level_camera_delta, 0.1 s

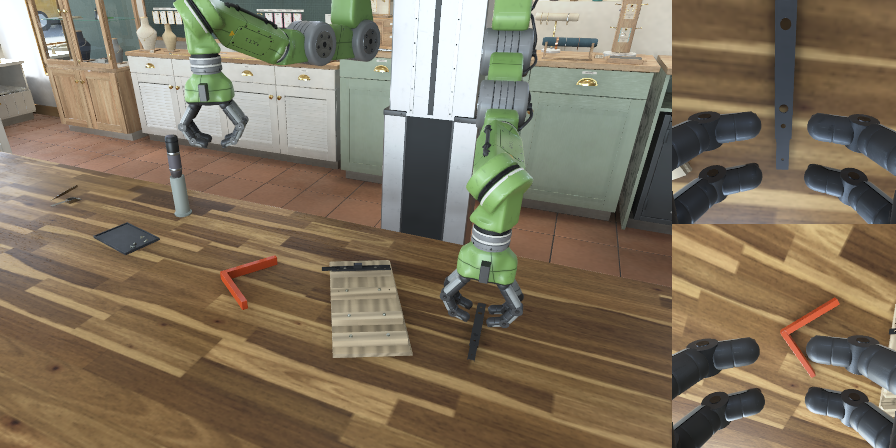R -253 309 967, 0 100 0, 100 0 -1, 26, tips 18 -21 130, 18 21 131, -18 21 131, -18 -21 130. L 242 531 671, 0 100 0, 93 0 -37, 26, tips 18 21 131, 18 -21 131, -18 -21 130, -18 21 131. Base. Camera 589, -1 46 89, 100 1 0

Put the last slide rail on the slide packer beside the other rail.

R500500500500500500499t500500500i500500500m500500500r500500500 L498512501500500500499t500500500i500499501m500500500r500500500 B500500500
